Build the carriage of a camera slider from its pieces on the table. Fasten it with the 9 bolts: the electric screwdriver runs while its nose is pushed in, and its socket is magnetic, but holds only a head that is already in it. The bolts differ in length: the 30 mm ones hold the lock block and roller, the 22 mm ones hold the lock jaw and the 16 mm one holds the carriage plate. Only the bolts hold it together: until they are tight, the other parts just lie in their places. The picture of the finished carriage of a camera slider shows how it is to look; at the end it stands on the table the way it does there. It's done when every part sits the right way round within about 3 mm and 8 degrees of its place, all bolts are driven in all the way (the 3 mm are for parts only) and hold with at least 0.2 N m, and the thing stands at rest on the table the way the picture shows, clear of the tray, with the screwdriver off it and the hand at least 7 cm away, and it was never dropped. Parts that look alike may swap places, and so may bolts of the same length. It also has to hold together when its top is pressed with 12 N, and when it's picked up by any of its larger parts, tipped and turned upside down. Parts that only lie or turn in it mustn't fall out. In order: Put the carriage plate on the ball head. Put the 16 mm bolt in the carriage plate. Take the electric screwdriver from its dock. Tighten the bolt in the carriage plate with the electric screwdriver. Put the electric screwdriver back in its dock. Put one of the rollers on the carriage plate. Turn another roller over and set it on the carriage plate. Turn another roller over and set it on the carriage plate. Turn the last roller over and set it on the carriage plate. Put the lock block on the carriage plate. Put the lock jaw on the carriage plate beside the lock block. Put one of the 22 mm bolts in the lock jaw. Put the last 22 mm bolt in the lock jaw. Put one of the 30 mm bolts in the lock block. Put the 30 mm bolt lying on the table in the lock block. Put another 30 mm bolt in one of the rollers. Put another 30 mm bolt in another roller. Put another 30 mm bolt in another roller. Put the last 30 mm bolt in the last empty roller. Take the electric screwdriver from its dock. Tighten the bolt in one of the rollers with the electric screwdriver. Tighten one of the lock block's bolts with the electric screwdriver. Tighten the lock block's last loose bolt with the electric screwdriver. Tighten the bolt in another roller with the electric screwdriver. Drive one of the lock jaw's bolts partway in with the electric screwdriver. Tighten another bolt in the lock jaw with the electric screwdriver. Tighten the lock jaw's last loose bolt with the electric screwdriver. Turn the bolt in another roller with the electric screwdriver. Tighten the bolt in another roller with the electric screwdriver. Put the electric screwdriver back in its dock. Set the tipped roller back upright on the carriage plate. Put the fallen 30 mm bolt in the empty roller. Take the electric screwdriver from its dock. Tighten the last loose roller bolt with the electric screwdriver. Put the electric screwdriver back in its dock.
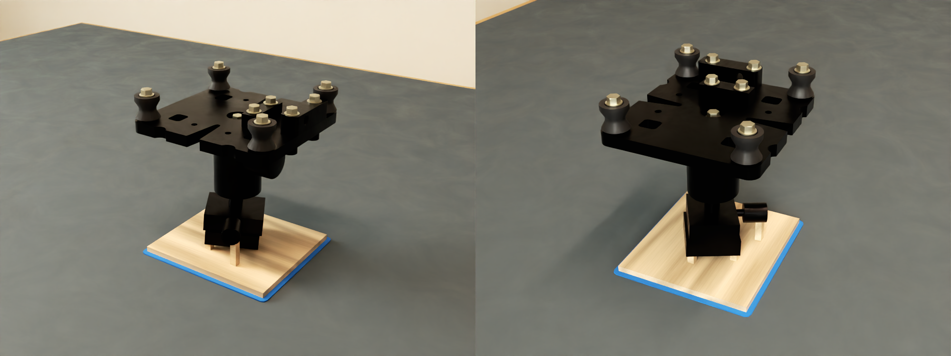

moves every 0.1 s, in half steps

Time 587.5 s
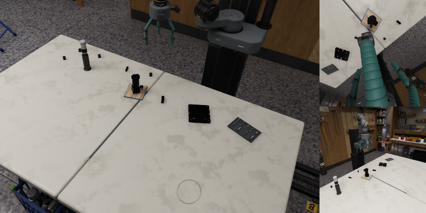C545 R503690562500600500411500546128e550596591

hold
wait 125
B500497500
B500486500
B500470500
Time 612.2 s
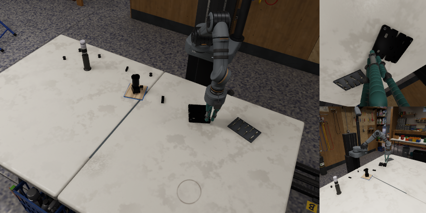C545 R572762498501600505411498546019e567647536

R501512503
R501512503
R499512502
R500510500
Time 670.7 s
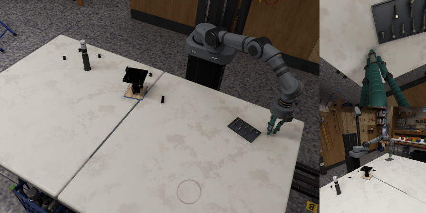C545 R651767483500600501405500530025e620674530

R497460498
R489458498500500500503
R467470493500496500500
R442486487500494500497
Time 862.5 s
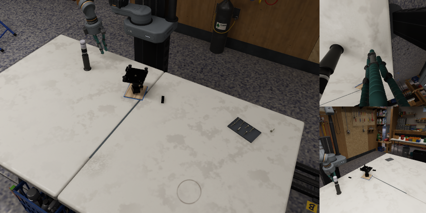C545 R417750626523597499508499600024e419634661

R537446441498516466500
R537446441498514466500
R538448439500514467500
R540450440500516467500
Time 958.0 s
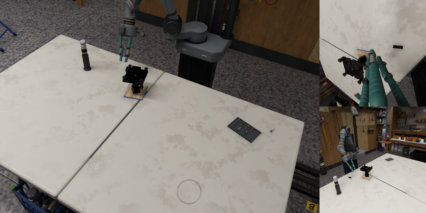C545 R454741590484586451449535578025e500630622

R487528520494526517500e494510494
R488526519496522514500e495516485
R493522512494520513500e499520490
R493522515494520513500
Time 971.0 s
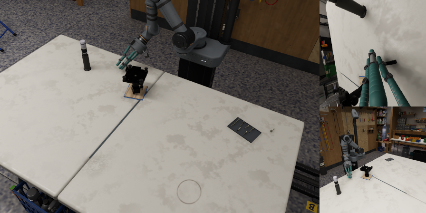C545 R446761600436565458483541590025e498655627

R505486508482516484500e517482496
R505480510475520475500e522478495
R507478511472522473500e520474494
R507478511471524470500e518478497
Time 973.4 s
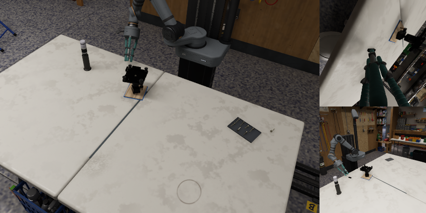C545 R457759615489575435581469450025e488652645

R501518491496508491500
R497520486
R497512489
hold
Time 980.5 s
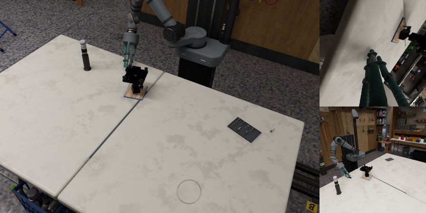C545 R455767609489574434579466449025e483657644

R499504497501502503500
R500500500
R500500500500500500475
hold
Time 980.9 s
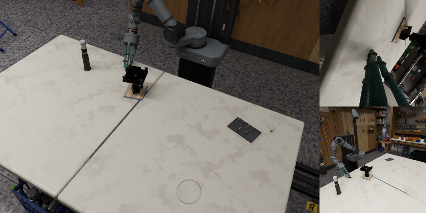C545 R455767609488574434579467449022e483658644

hold
hold
hold
hold
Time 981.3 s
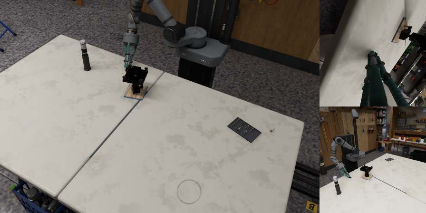C545 R455767609488574434579467449015e483658644

hold
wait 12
R500494500
R500480500
R498470499506500502500
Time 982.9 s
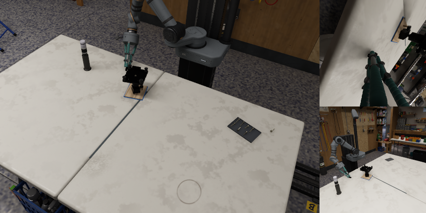C545 R455765609488574434579467448015e484656644

R492474495518496505500
R484482488531492508500
R476488482540492511500
R472490480546492513500
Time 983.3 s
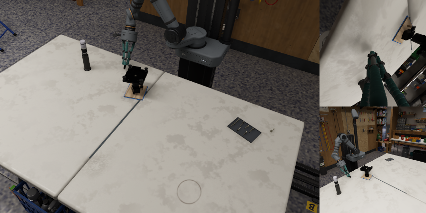C545 R452760607486585450583482447015e491648629

R471490482548492514500
R471490482546492513500
R474492486543492511500
R477494488539492510500
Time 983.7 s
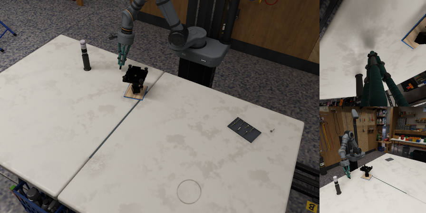C545 R446758604481596480586507450015e499643611

R479494489535494508500
R480496487535494505500
R480498487533494504500
R479496489536494503500
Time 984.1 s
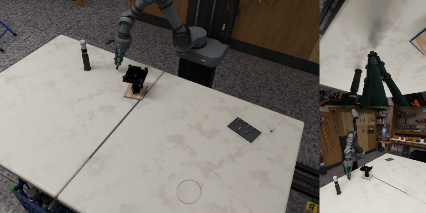C545 R441757601476597502588522458015e501645600

R479496489538494503500
R477498488544492502500
R474500486549492500500
R472500485555492499500
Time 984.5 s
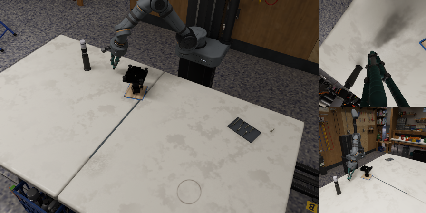C545 R436756598475592529590533472015e499651587

R472500485555492499500
R472500485553492498500
R474502486549492498500
R480506487542494498500
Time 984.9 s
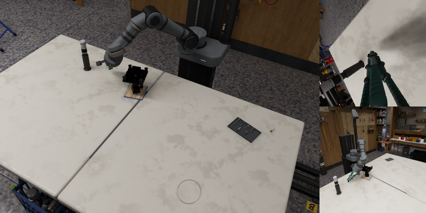C545 R430756594474576560592539491015e491665571

R486514491531496500500
R493522496519496500500
R497528501
R499526502
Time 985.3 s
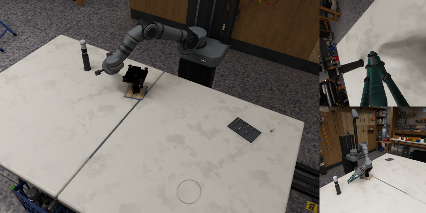C545 R428760592472566570592539500015e487675564

R499516502
hold
hold
hold
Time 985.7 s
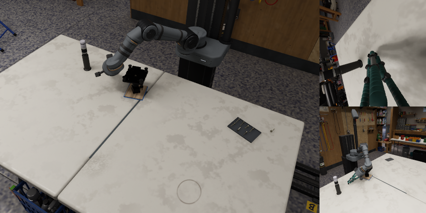C545 R428762592472566570592539500015e487676564

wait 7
R500502500
R500506500501500498500
R499508502
R501510503501500498500
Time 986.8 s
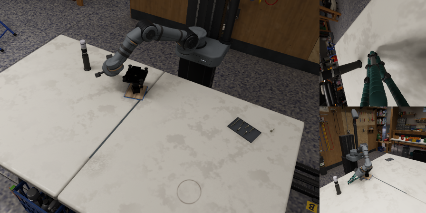C545 R428763592473566570592539500015e486677564

hold
hold
R500500500
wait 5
R500500500500500500514
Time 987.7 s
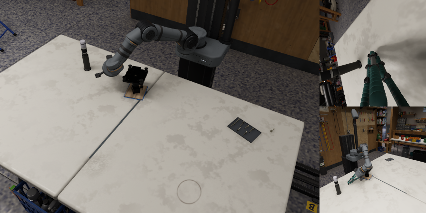C545 R428764593473566570592538500015e486677564

R501502498500500500508
hold
hold
hold
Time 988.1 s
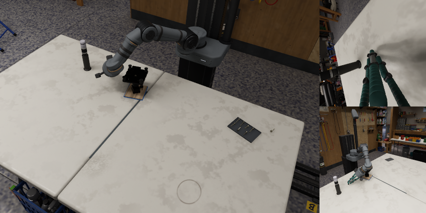C545 R428764592473566570592538500023e486678563

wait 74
R502496494
R506486483
R510472476
R509460478
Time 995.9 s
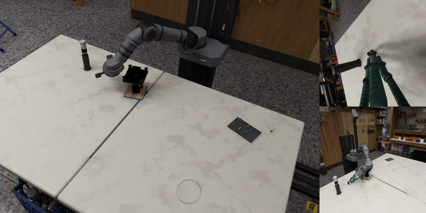C545 R429761589473566570592538500023e488676562

R508448484
R505438489
R502438494
R501450498
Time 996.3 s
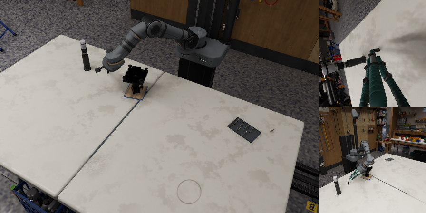C545 R430749587473566570592538500023e492669563

R499468502
R499486502
hold
hold
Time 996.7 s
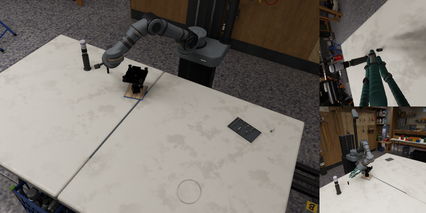C545 R430744587473566570592538500023e492668564

hold
hold
B500506500
B500520500
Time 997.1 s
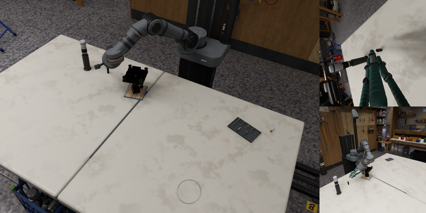C545 R431745586473566570593538500023e493668563

B500534500
B500539500
B501531500
B501515500
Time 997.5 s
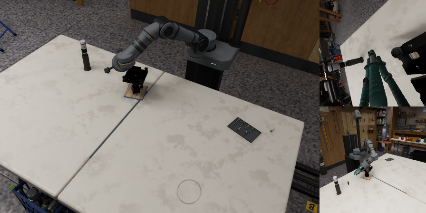C545 R445744579473565570592539500023e506668556

hold
hold
hold
hold
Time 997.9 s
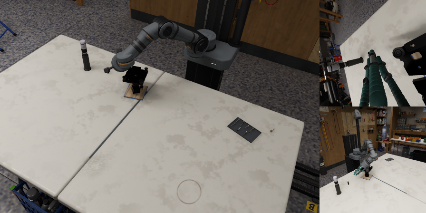C545 R444744580473566570592538500023e506668556

hold
hold
hold
hold
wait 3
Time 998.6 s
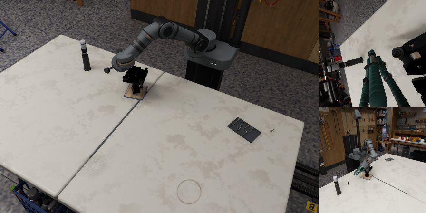C545 R444744580473566570592538500023e506668556

R500490500
R500474500e500474500
R500458500e498456499
R500456500e499452497
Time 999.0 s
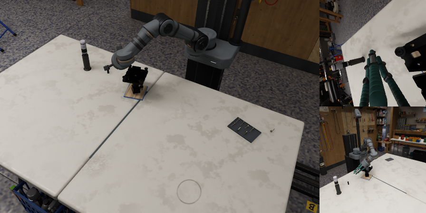C545 R444739580473566570592538500023e506663557

R500464500e499462497
R500478500
R500494500
R500500500
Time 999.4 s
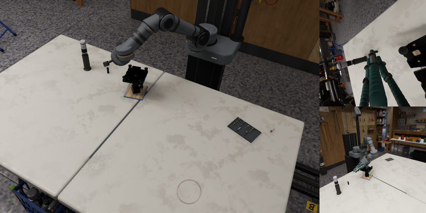C545 R444734580473566570592538500023e506658556

hold
hold
hold
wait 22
R506496499497500498500
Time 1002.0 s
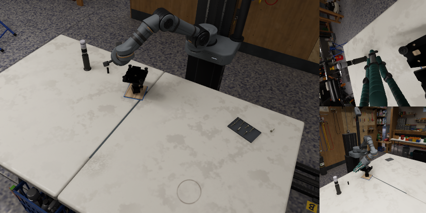C545 R444734579473566570592538500023e506658556

R515490495494500491500
R530480493488500485500
R545470488482500477500
R559460485474502470500
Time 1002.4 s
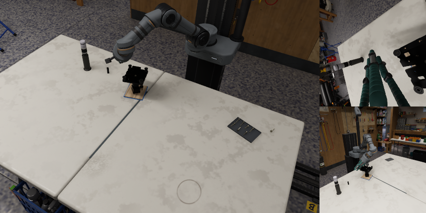C545 R450730578480574564596528497023e509652560

R570452483470502462500
R577448480466502460500
R580446477464502459500
R577448475463502460500
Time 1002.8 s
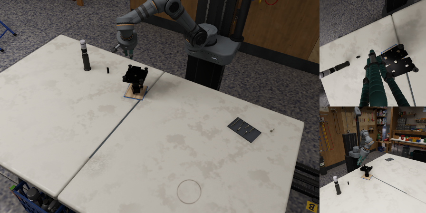C545 R466719574503589545600500493023e513642569

R569452470462502462500
R558456463459504467500
R548462457456504472500
R540466452454506478500
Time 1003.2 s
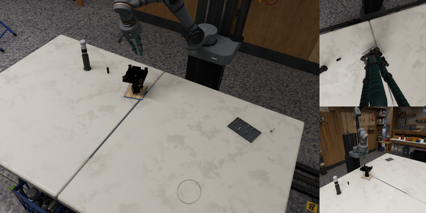C545 R479710566525595517597476496023e513637578

R527470446452506486500
R515474443450508492500
R506476442450512497500
R494480446451514502500
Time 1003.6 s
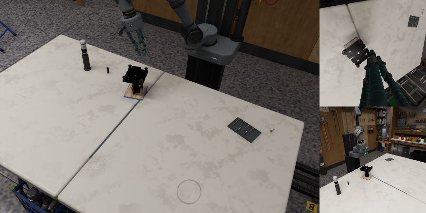C545 R483704554531593481595469501023e516634586

R482486453452516508500
R467492463457520513500
R451498476461522520500
R436504493467526526500
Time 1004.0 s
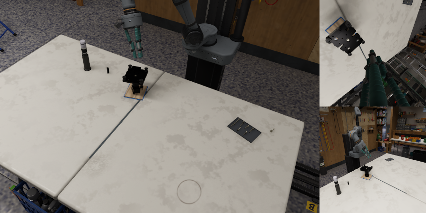C545 R476702546518584449598478498023e521632591

R426512505472530530500
R420520518478532531500
R419532532484534533500
R423544544490536531500
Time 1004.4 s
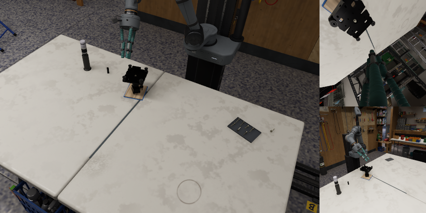C545 R460706549487574434598498478023e524631594

R436554557495534527500
R450564565501532522500
R461570570505528518500
R470572571508526514500
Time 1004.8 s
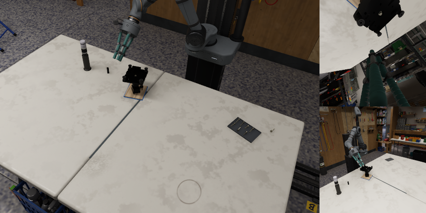C545 R448719562461569439590513458023e523633598

R476572572510524511500
R480574570512524510500
R482574569514524509500
R484572570512522507500
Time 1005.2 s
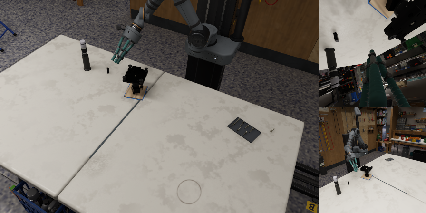C545 R443734577446569451580523444023e519638601

R482574569512522507500
R481574568511522509500
R483570568511522509500
R484562563512522507500
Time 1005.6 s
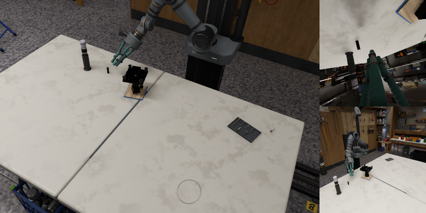C545 R439749591435568464569531435023e515648606

R485554554510518506500
R485546538507514504500
R482536517
R485522502
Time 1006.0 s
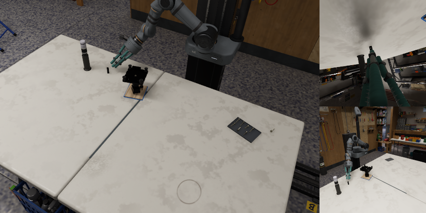C545 R436758599430567474561536430023e513657609

R491510499
hold
R501500498
hold
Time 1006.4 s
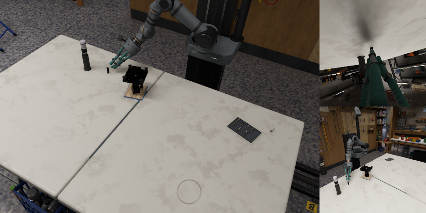C545 R435760599430567474561537430023e512658608

hold
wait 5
R498502499
R490510496
R482518495
